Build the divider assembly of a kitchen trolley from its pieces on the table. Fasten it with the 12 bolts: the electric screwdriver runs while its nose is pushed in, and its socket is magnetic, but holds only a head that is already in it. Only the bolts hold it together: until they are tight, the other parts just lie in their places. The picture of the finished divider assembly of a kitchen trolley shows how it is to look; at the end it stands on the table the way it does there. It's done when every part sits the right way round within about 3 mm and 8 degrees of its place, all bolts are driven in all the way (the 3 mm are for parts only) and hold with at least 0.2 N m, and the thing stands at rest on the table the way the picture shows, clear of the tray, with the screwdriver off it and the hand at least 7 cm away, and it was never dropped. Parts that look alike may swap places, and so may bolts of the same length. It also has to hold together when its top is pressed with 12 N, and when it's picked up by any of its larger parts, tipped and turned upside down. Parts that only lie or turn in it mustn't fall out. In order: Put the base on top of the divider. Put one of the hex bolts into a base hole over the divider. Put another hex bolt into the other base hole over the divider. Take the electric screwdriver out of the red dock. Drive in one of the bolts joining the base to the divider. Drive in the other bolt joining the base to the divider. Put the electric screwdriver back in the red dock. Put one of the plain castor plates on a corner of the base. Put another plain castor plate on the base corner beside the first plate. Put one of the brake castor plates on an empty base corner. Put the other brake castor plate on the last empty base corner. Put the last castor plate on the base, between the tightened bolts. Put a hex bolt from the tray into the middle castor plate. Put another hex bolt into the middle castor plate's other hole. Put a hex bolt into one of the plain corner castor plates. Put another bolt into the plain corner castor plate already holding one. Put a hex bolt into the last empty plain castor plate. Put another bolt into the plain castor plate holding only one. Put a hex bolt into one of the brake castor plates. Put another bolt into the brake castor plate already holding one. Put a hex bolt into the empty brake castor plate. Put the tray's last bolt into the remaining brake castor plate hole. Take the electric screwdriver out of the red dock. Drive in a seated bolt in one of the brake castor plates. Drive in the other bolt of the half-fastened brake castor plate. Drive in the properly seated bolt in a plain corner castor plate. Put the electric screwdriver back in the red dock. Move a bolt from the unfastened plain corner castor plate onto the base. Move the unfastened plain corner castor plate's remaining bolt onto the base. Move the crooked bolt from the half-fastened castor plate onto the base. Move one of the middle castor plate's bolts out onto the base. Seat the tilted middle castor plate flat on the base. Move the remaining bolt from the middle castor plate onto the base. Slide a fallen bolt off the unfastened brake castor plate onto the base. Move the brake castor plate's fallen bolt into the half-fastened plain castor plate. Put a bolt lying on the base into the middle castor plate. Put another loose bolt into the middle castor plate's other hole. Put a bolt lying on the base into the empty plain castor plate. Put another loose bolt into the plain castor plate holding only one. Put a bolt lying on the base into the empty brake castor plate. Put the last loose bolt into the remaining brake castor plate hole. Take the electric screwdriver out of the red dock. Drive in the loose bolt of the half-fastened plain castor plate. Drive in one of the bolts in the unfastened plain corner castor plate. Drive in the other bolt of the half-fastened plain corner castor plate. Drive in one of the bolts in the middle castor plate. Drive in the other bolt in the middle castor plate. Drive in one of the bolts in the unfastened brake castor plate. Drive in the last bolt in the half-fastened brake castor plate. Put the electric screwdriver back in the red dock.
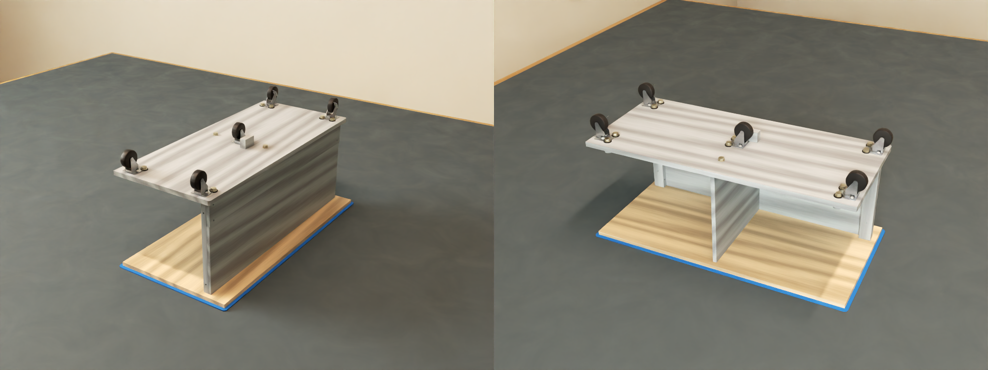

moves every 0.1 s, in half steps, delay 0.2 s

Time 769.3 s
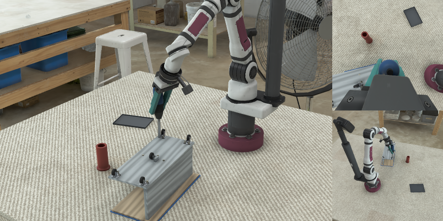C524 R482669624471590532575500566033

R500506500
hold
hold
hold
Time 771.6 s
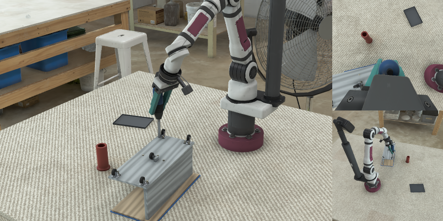C524 R481669624472590532575500566033

hold
hold
hold
hold
hold
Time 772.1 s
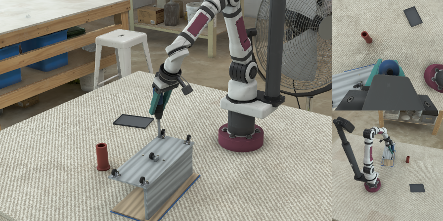C524 R481669624472590532575500566033

R500504500
R500502500
R500496500
R500490500
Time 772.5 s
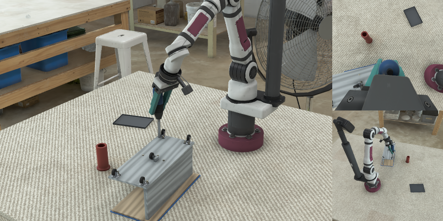C524 R481669624472590532575500566033

R502480499500502500500
R502468499500506500500
R505466497500514500500
R507470496500522500500
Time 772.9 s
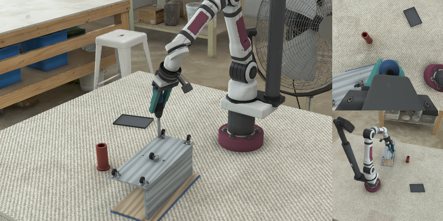C524 R482667624472590532575500566033

R511480496500530500500
R515492494500534500500
R513498495500528500500
R508498498500518500500
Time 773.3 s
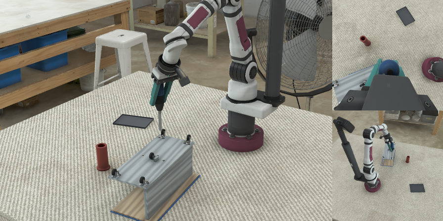C524 R483661624477591536584500554033

R504498500499510498500
hold
R500500500500500500500
hold
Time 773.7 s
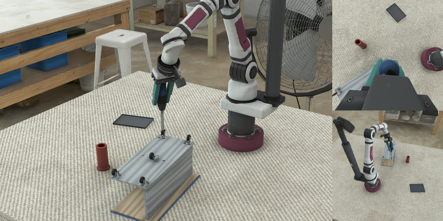C524 R485661623483591539592500540033

hold
hold
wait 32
R500500500498500501500
R499504503496500500500
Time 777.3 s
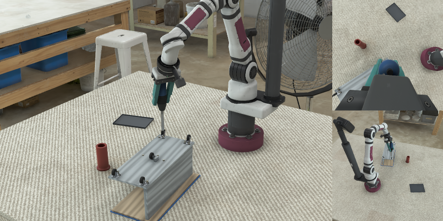C524 R485661623483591539592500540033

R500508504
R499508505496500500500
R499508503
R499510503497500499500
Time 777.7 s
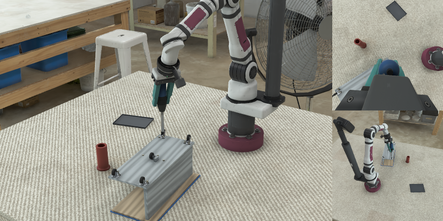C524 R485662624483592536592501540033

R501510502497500499500
R499510503
R501510502497500499500
R500508500497500499500
